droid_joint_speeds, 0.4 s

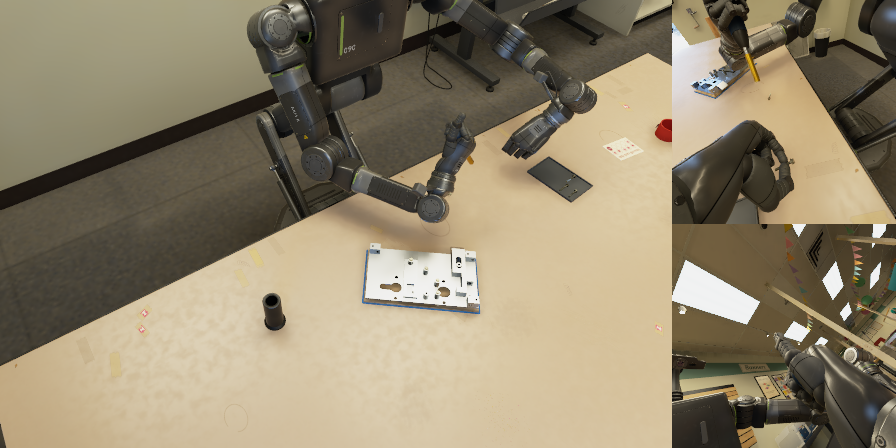R joints 36 -1 -31 60 148 -94 -14, 374 42 256, -87 29 40, 49 64 60, 0, tips 67 94 79, 21 38 75, 5 33 71, -11 28 66, -28 40 74. L joints 40 46 -33 82 93 -99 -53, 399 291 49, -40 4 -92, -13 99 10, 0, tips 18 -38 106, 19 -51 109, 6 -43 69, -10 -41 61, -22 -40 56. Torso joints 272. Base. Camera 1072 -720 1057, -54 35 -77, 54 84 0

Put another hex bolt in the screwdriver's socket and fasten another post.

[0.00, 0.00, 0.00, 0.00, 0.00, 0.00, 0.00, 1.00, 0.000, 0.000, 0.000, 0.000, 0.000, 0.000, 0.000, 0.000, 0.000, 0.000, 0.000, 0.000, 0.000, 0.000, 0.000, 0.10, -0.23, -0.06, -0.21, 0.06, -0.06, 0.69, 1.00, 0.000, 0.000, 0.000, 0.000, 0.000, 0.000, 0.000, 0.000, 0.000, 0.000, 0.000, 0.000, 0.000, 0.000, 0.000, 0.000, 0.000, 0.000, 0.000]
